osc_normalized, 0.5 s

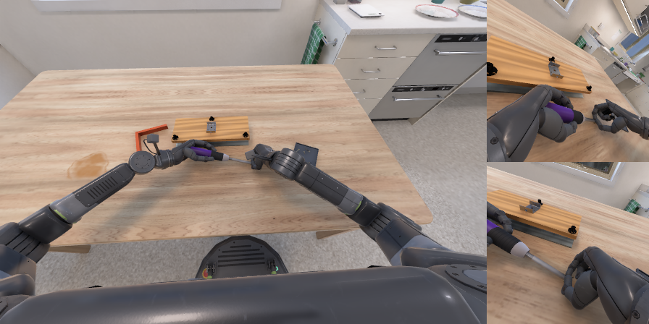R 447 -61 -1, 5 38 -92, 100 -9 2, 0, tips 18 41 105, 19 51 107, 7 44 65, -10 42 58, -22 41 53. L 458 91 52, -17 -92 -34, -98 12 19, 23, tips 16 -28 124, 23 -66 125, 6 -66 124, -10 -43 56, -22 -42 51. Base. Head -3 53. Camera 109 -4 553, 53 -4 -85, -6 -100 1

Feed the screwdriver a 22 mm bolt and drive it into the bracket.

[-0.015, -0.074, -0.002, 0.000, 0.000, 0.000, 1.00, -0.004, -0.015, 0.007, -0.008, 0.013, 0.012, -0.004, -0.001, 0.028, 0.001, -0.010, 0.020, 0.006, -0.006, 0.014, 0.000, 0.000, 0.000, 0.000, 0.000, 0.000, 0.83, 0.000, 0.000, 0.000, 0.000, 0.000, 0.000, 0.000, 0.000, 0.000, 0.000, 0.000, 0.000, 0.000, 0.000, 0.000, 0.000, 0.000, 0.000, 0.000, 0.000]
